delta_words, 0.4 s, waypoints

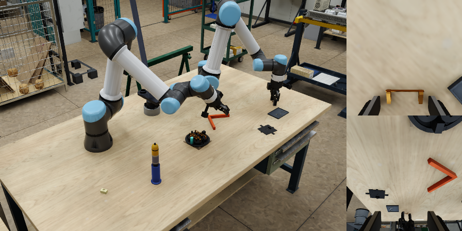R 245 880 1502, 46 76 45, -69 -2 73, 62. L 639 1044 1899, 0 100 0, -1 0 -100, 64. Camera 1067, 0 52 85, 100 0 0

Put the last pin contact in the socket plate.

R right 0 tipaway 0 L right 0 close 22
